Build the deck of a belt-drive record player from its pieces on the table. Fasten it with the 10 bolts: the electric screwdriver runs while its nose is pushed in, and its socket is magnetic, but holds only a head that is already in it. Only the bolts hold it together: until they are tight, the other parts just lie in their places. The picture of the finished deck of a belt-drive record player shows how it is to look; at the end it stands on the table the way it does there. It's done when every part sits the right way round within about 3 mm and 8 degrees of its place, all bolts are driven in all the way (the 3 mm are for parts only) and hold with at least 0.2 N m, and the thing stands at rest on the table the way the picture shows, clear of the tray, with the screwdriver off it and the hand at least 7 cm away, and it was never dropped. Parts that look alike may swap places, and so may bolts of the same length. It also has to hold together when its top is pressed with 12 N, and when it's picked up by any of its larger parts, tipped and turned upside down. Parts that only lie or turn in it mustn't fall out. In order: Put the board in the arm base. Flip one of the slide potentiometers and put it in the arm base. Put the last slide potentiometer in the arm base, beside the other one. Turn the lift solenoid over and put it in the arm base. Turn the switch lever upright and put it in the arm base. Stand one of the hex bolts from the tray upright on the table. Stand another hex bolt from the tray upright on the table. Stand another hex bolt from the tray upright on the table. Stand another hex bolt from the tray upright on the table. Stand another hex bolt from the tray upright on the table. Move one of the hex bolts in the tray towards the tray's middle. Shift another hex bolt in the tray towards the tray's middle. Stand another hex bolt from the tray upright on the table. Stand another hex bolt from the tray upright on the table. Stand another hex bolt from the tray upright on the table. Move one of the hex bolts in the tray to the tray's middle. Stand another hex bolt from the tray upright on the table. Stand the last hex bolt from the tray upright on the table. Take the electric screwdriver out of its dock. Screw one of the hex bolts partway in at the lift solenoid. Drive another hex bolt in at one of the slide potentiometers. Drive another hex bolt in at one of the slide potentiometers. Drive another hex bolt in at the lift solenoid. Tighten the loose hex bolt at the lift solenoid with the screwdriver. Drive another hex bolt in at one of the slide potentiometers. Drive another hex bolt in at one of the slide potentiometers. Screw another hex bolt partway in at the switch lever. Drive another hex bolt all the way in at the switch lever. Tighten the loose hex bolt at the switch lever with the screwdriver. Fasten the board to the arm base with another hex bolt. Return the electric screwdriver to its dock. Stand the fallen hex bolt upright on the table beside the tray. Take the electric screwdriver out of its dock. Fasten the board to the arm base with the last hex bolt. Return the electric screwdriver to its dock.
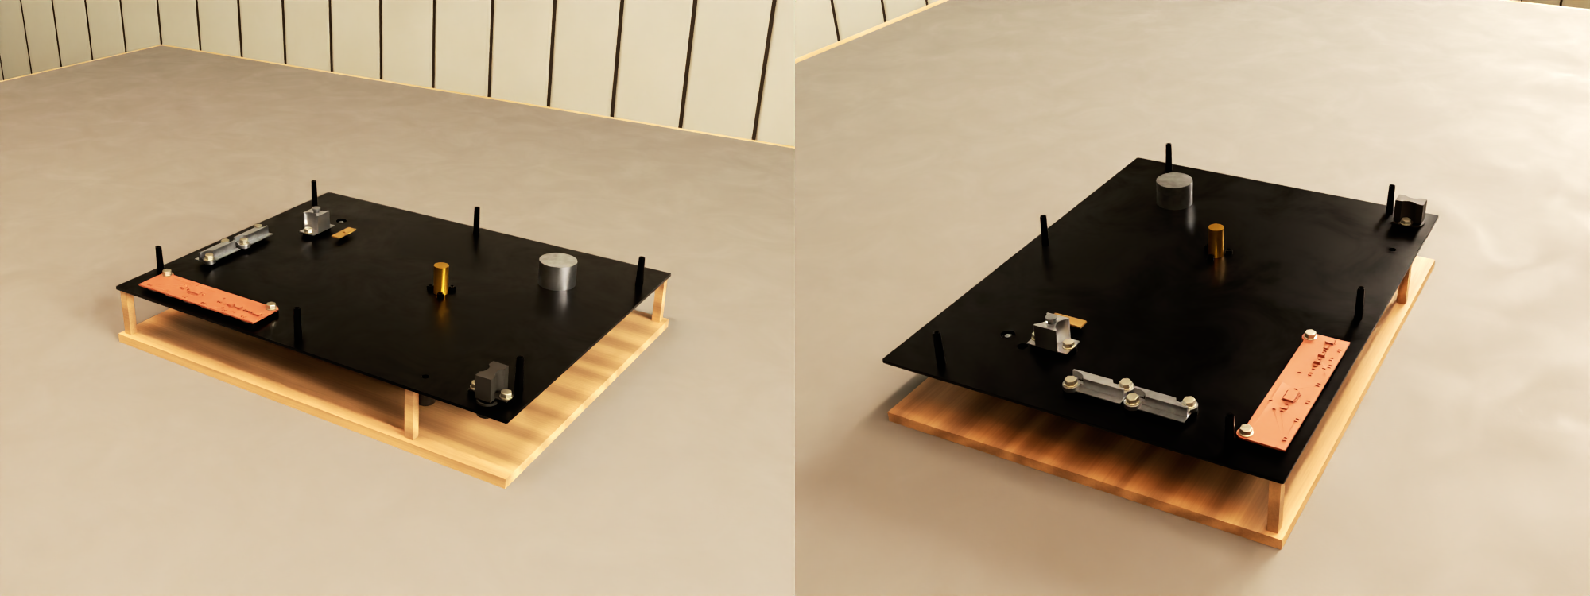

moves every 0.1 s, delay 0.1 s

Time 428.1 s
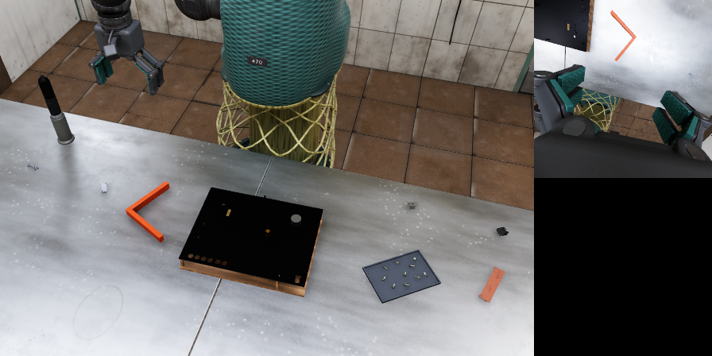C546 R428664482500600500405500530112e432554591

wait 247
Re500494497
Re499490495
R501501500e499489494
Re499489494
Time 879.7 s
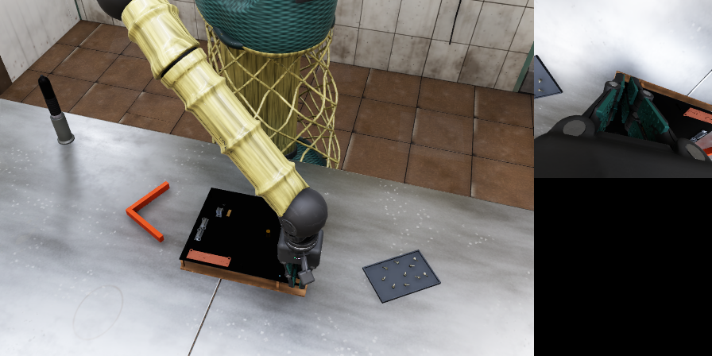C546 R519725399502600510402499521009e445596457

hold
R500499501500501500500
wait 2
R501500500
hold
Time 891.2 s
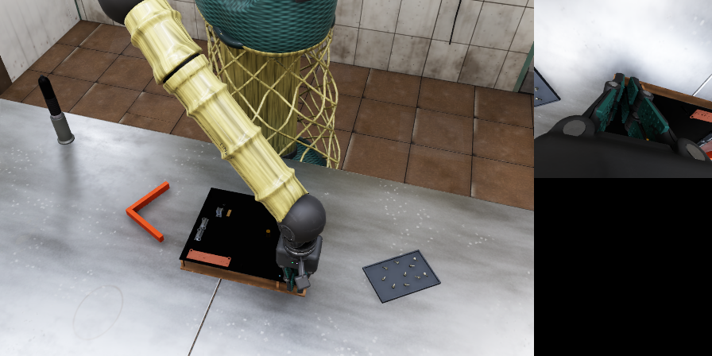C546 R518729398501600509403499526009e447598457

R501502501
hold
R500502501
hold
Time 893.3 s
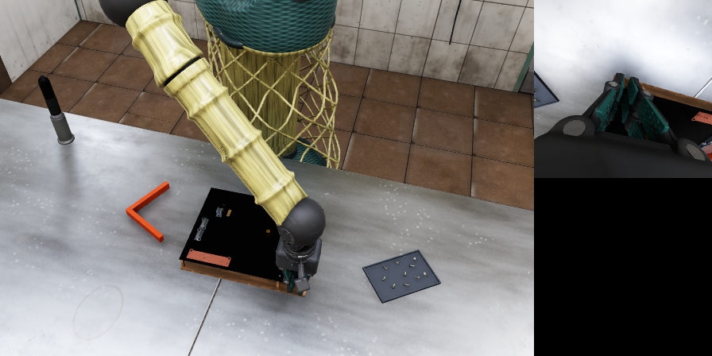C546 R518731398502599510403499526009e447599456

R501500501500500500515
R501500501500500500510
hold
R500499500
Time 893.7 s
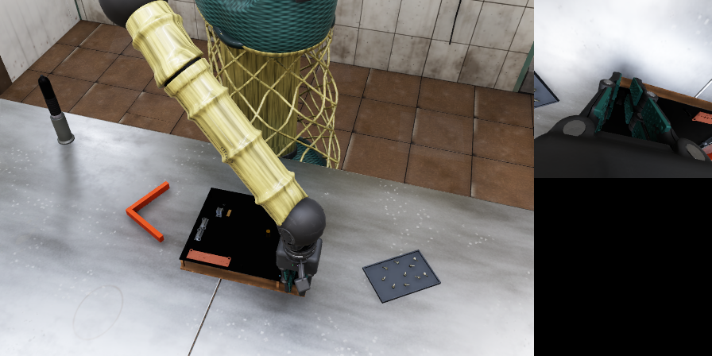C546 R518731398502599510403499526019e447599456

hold
R500497500
R500494500
R501490500
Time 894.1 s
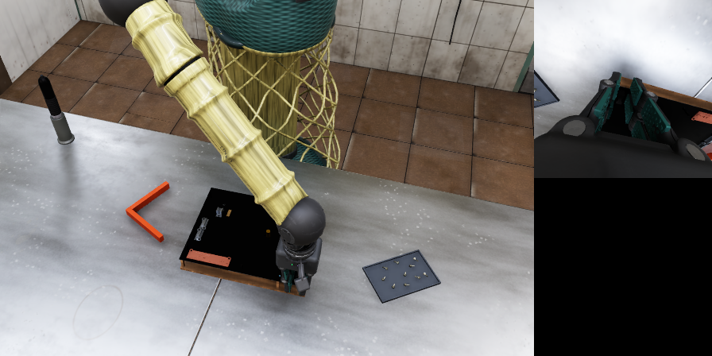C546 R518730398502599510403499526019e447599456

R501486501500500500521
R501485500
R501488500
R501494500
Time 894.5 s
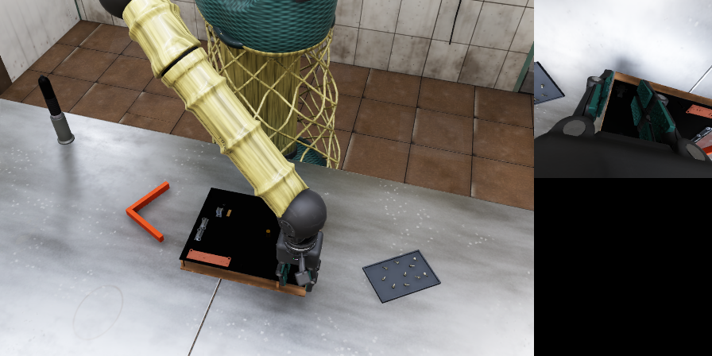C546 R518724398502599510403499526039e446595457

hold
R500499500
hold
hold
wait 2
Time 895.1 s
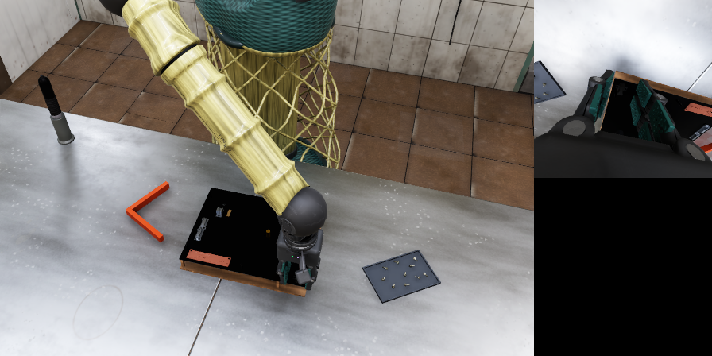C546 R518724398502599510403499526040e446594458

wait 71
R501497500
R500485501
R500474501e492486506
R500478501
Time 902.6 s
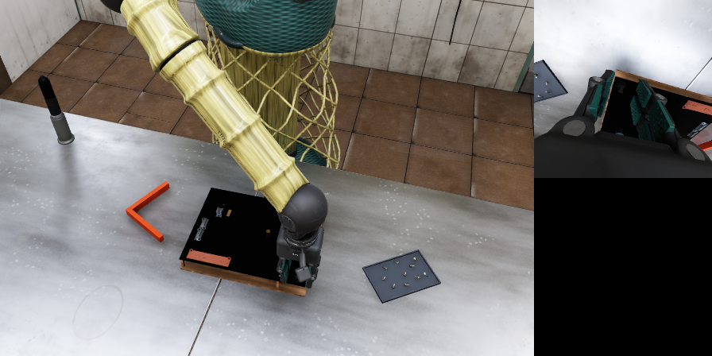C546 R518720398502599510403499526040e446593458

hold
hold
hold
hold
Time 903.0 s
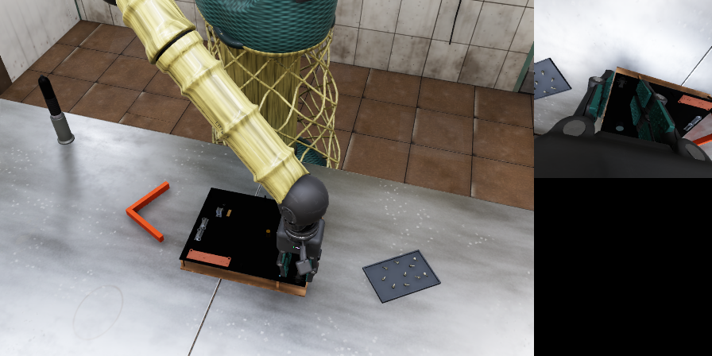C546 R518716398502599510403499526040e444590459

hold
hold
hold
B500500502
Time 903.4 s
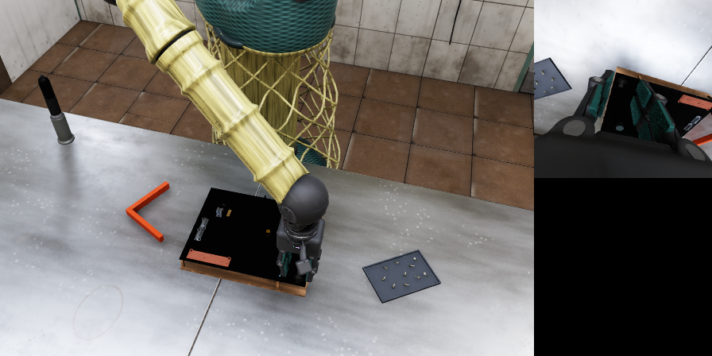C546 R518716398502599510403499526040e444590459

R505499501500499500500 B500500509
R516499501500498500500 B500500519
R529500502500496500500 B500500530
R535500503500496501500e525504496 B500500541
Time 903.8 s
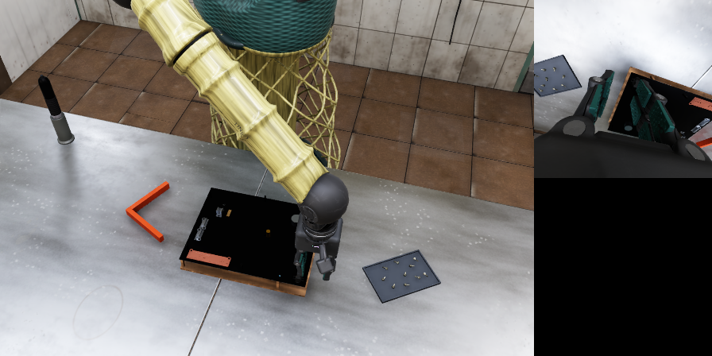C546 R531716399502599510402499520040e450591457

R536500506499496501500 B500500550
R534500508499495500500 B500500558
R531499508500495500500 B500500566
R528499509500496500500e520505501 B500500572
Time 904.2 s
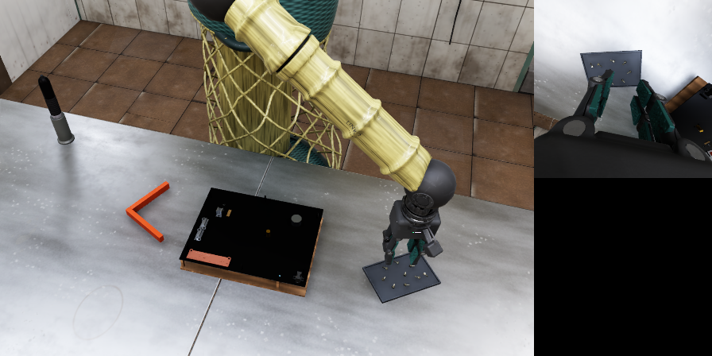C546 R579716409499599510400499498040e485592450

R524500510500497500500 B500500576
R518500509499498500500 B500500579
R513499508499498499500 B500500581
R509499507 B500500581
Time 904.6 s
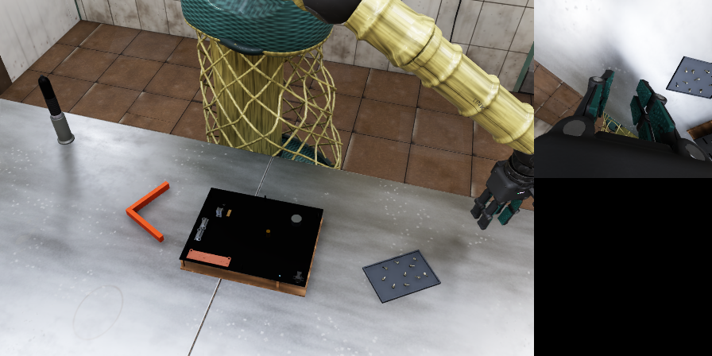C546 R633716435496599509404499471040e531594451

B500500580
R499499499500500500500 B500500576
R494499495500501500500 B500500571
R490499491500502500500 B500500565
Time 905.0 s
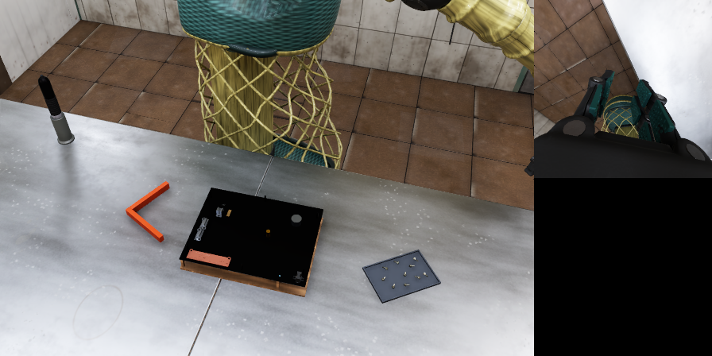C546 R673716469494599508414499449040e571594461

R488499487500502500500e487500490 B500500558
R485500483500503500500 B500500549
R483500478500504500500 B500500540
R481499475500504499500 B500500530
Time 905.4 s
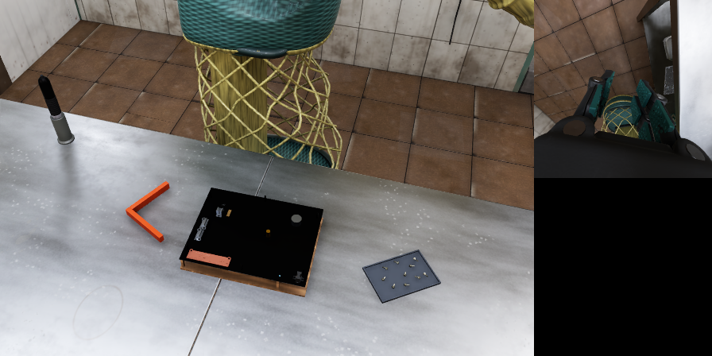C546 R690716490493599507421498439040e593593470

R479499473500504500500 B500500518
R478499470501505500500e478498480 B501500507
R479499470501505500500 B506500501
R482501477500504500500 B515500500
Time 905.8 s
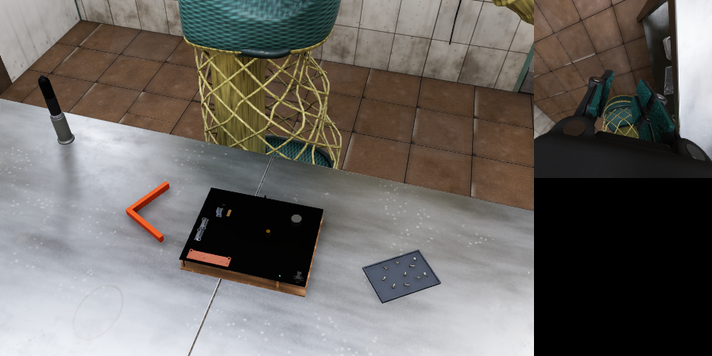C546 R688716487494600508420499441040e594591468

R491501487 B527500500
R498501494e494502495 B537500499
R500501497 B545500499
B552500500
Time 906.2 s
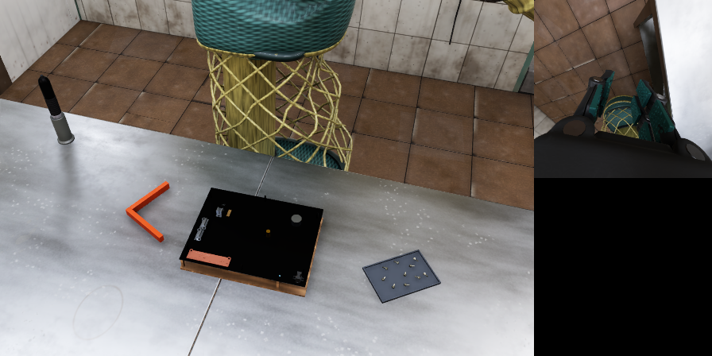C546 R696716477494600507418499442040e599590461

B556500500
B558500501
R501501502 B558500501
B555500501
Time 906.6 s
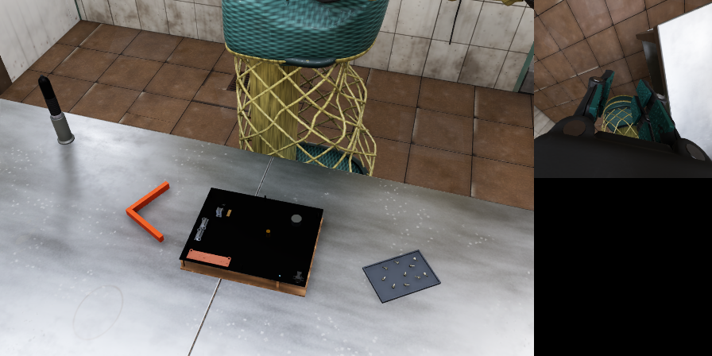C546 R719716470494600507418499442040e621590453

B549500501
B542500501
B532500500
B521500500
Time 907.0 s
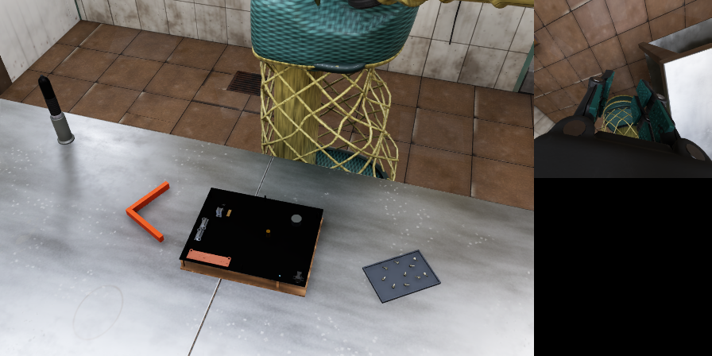C546 R738716464493599507418499442040e641591447

R498498500 B510500500
R497497499500501500500 B503500495
R491498492500502500500 B500500483
R483499480500504499500 B499500469
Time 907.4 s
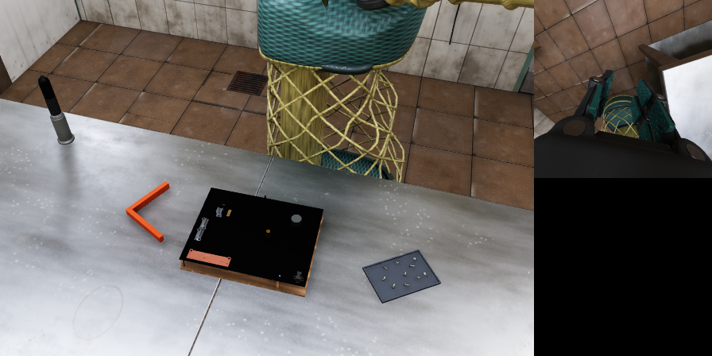C546 R740716460493599508417499444040e646591444

R474500470500505499500 B499500457
R469499468500505500500e471498481 B500500446
R470498473501505500500 B500500437
R472500478501505500500 B499500430
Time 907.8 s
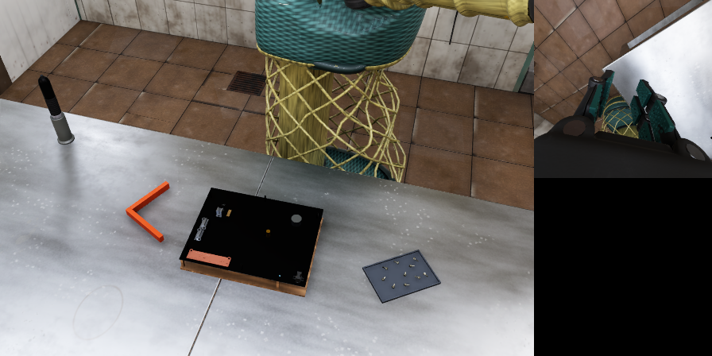C546 R707716427495600509408499462040e617589431

R476500483500504500500 B499500425
R481498489499503500500 B500500423
R488499495 B500500424
B500500428
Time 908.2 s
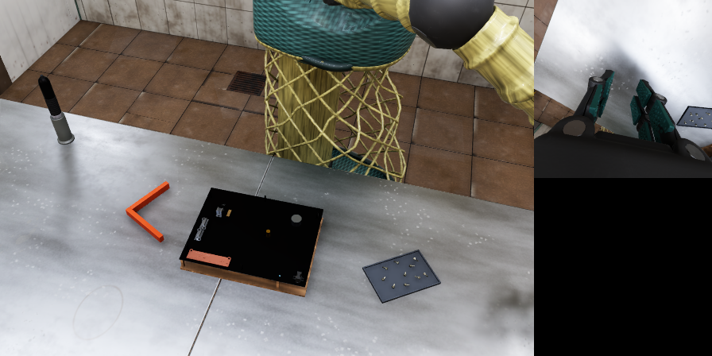C546 R655716396498600510401500489040e569588423

R505499503e503503499 B500500434
R514499505500498501500 B500500441
R522500507500497501500 B500500451
R530500509500496500500 B500500464
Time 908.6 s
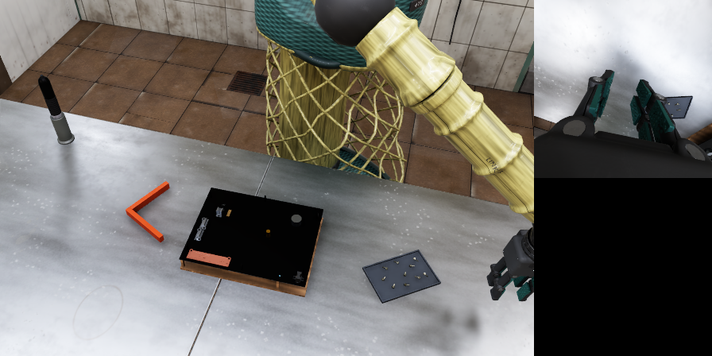C546 R618716384500599510400499506040e535588426

R538499510500495500500 B500500477
R543499511500495500500e534504499
R542500511500495501500
R535500510500495500500
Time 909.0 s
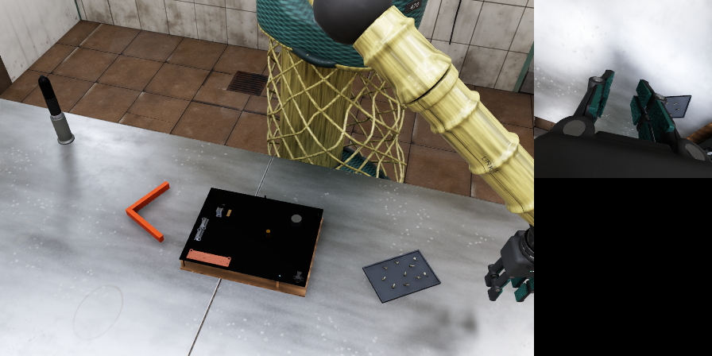C546 R622716386500599511400499505040e535589428

R522499506499497500500e515502500
R509500504
R503500502
hold
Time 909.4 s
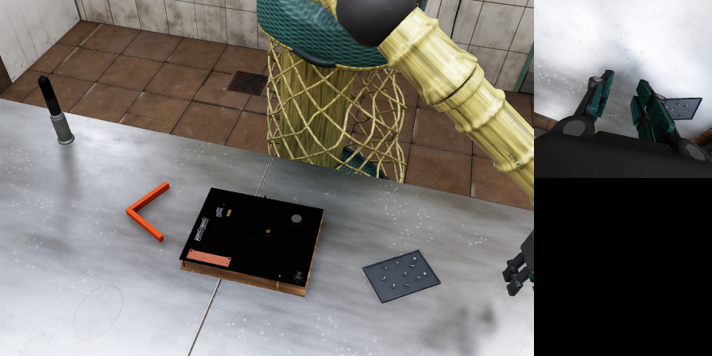C546 R630716388499600510400499501040e543590428

R501499500
hold
hold
hold
hold
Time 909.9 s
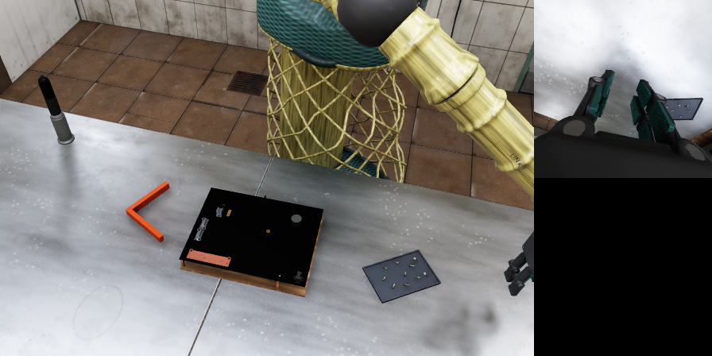C546 R631716388499600510400499501040e544590428

hold
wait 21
R498498501499500500509
R490495503497500500500
R479494507495499500528
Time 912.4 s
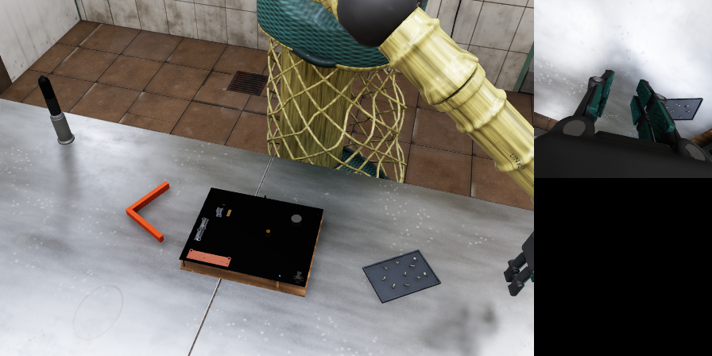C546 R631716388499600509400499501040e543590428

R466498511492498500500
R456504514489498500521e470474509
R451508515488498499500
R450509515488498499522
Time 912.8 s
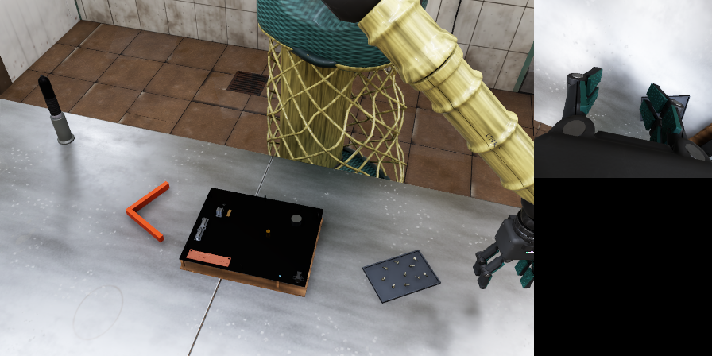C546 R617716392499600498400499499086e534581431

R451510515488498500500e486473515
R452511514488498500509
R454514514489498500500e495481510
R458515513490499500500e492491505
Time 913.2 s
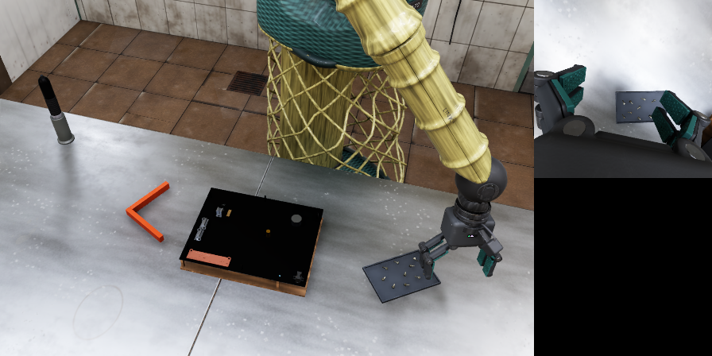C546 R596720398501598479400500496112e526569437

R468515511492499500500
R478514508494499500500
R486511505496500501500
R492509503497500501500
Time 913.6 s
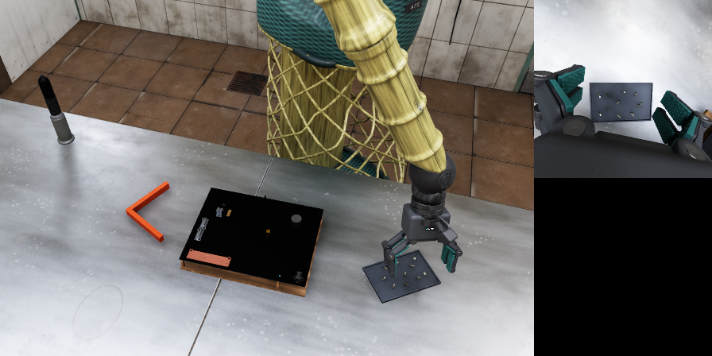C546 R582726403503595468400501494112e520569438

R498505502
hold
R501499500500500500500
R500499500
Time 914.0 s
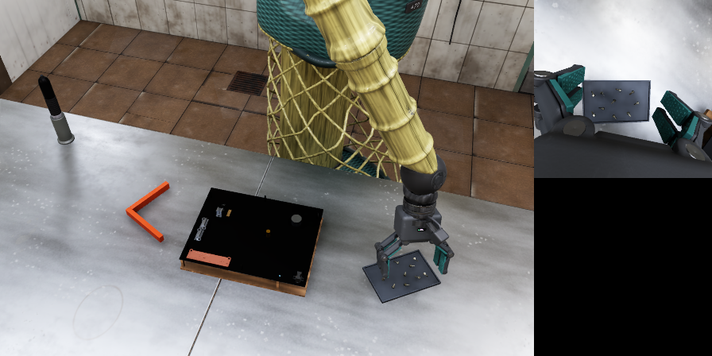C546 R580729404502594466400500494112e518572437

hold
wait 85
R500500501500500500497
R500500502502499500500
R500501502505497501489
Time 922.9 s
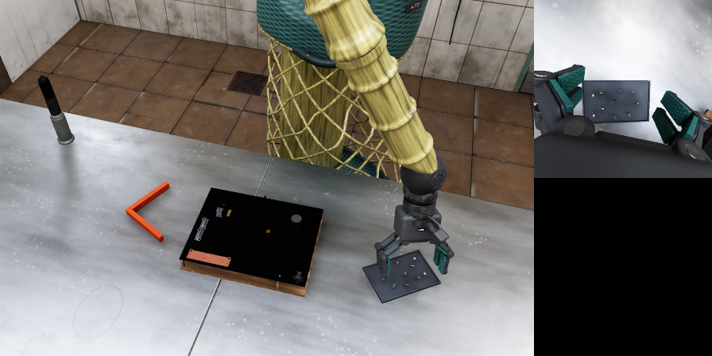C546 R580729404502594466400500494112e518572437

R501501503509495501500
R501501504512493502500e521488504
R502501504513492502493e501500499
R501502504514491502500e479515494
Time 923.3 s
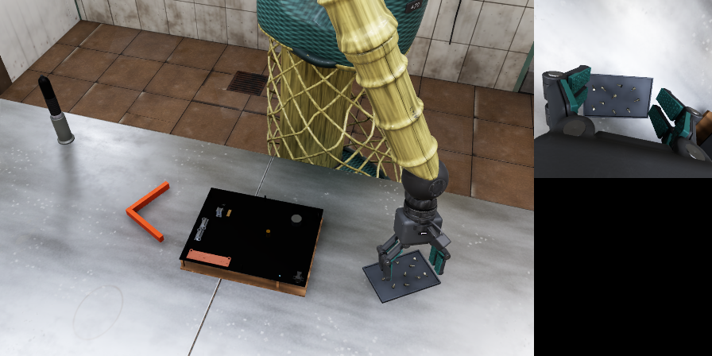C546 R580730405503597477401499487101e524568438

R501503505515491503494
R501503505515491504500
R502502506515491504494
R501501506516490505500
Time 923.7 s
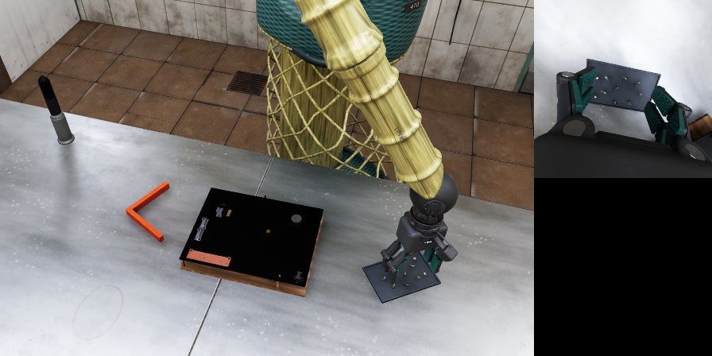C546 R580731407500600498403499474086e515576435

R500501506515490505494e493527491
R501502505515491506500
R501502505514491507494
R502501506514490507500
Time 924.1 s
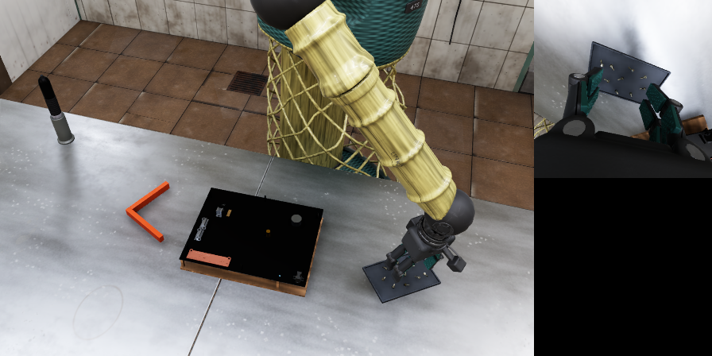C546 R580732409491598520408500460071e512586431

R501501506514490507493
R499501505514491508500e521517492
R500501505513491509495
R501501505513491509500
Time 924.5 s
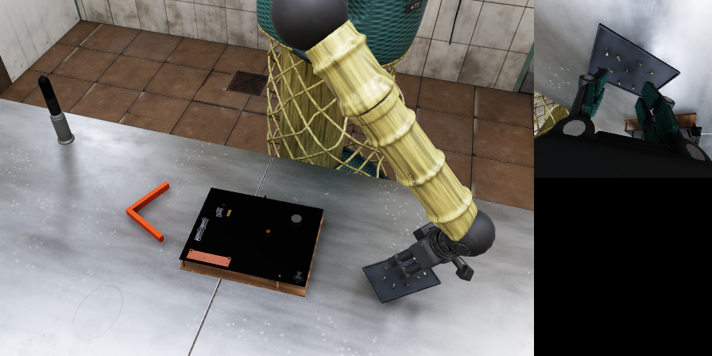C546 R580732411477590537415500448056e520593428

R501501506513490509493
R500502506512490510500
R500502505511491511500e533517495
R501501505511491511500
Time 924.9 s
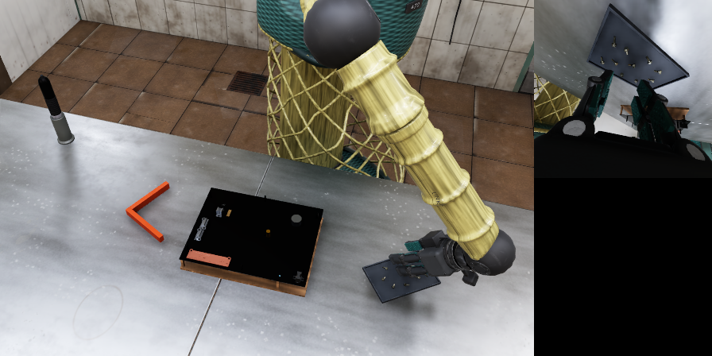C546 R580733413459577549423500436041e533599425

R501501505511490511500
R501501504511490512500
R501501504510491512500
R501501505509491512500
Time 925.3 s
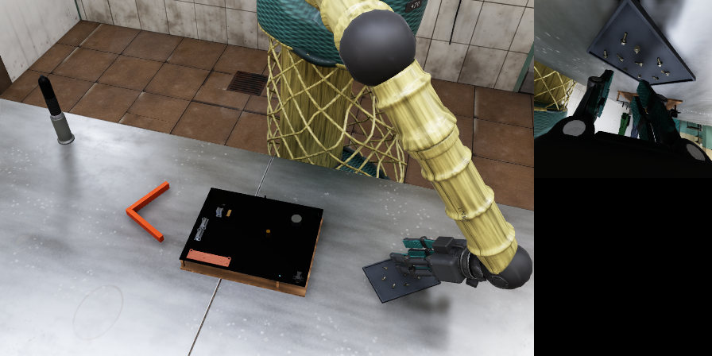C546 R581733415441560553433500426042e548607424

R500501505508492511500e527518502
R500500503506493509500
R500500502505495506500
R500500501503497505500
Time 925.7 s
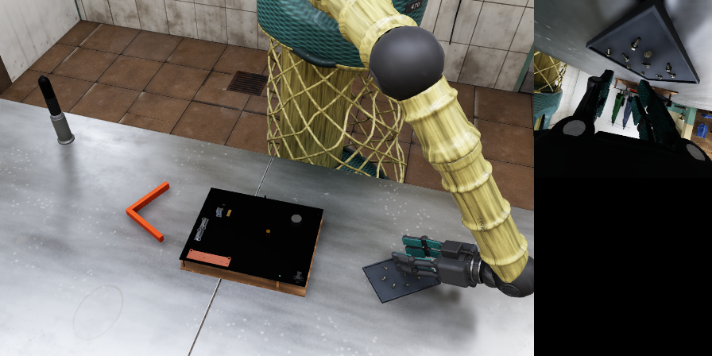C546 R581734417427544552442500419042e559614425

R500500501502498503500
hold
hold
R500500501500500501500
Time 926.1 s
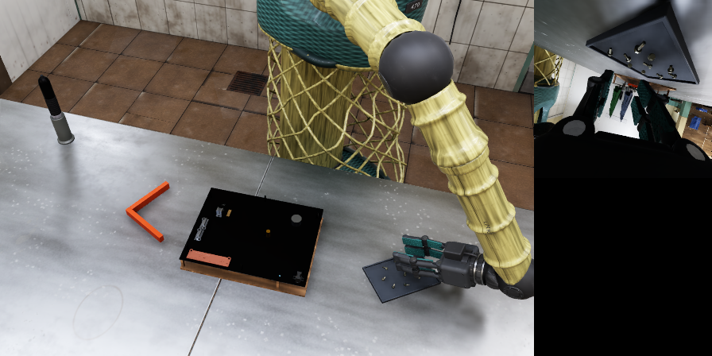C546 R581734417423539551445500417042e563615425

R500500501
hold
hold
hold
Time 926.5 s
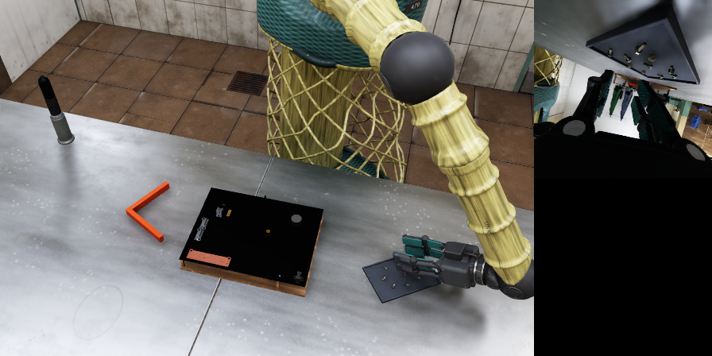C546 R581734417423538551445500417042e563616425

hold
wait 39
R500500500500500500472
R499501501501499501500
R498503501502499503500
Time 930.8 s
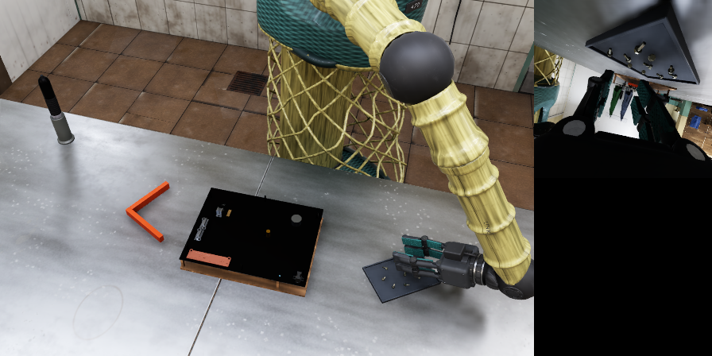C546 R581734417423538551445500417032e563616425

R498504501503499504500
R499505501503499504500e515507503
R499504502502499504500e519504505
R499504502501499504500
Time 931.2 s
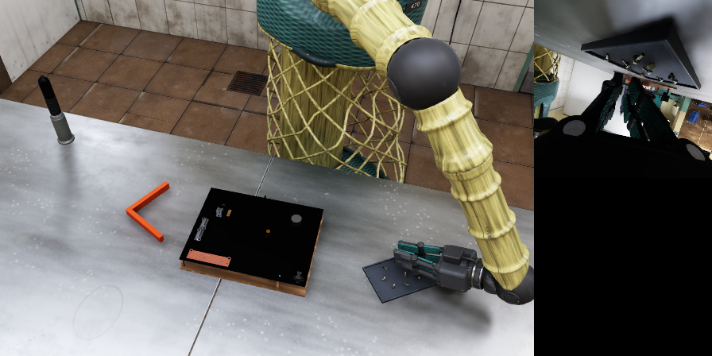C546 R580736417420532551446500416014e567619426

R499504502e509505502
R499502500
R498503500
R499503501
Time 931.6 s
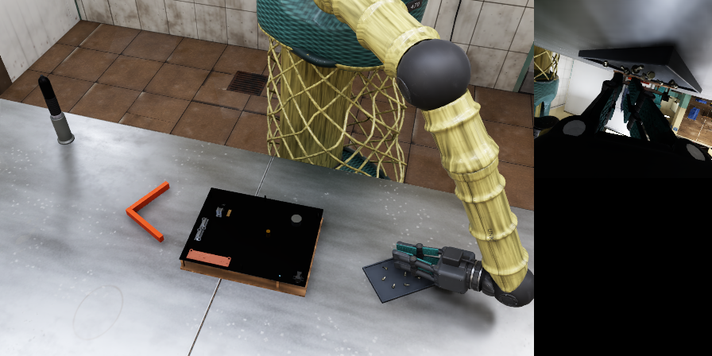C546 R579737418419529551447499415014e572620427

R500502500
R500502500501500500500
R500502500
R501502500
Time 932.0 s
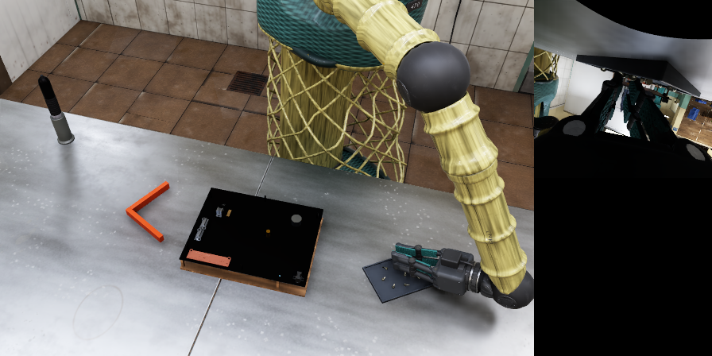C546 R579739418419528551447500415014e572622427

R501502501
hold
R500500501
hold
hold
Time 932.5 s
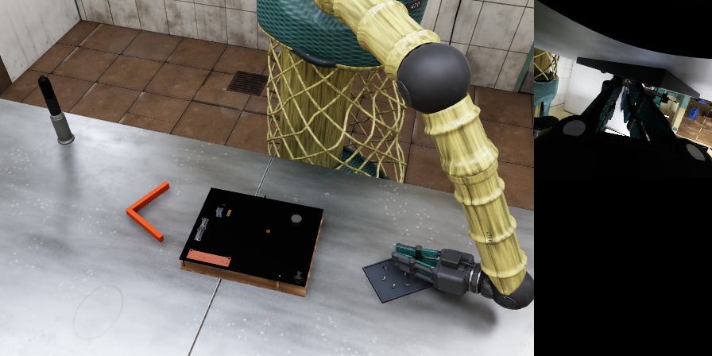C546 R579739418419528551447500415014e572622427

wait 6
R501499501
R501499501499500500494
R501499501
hold
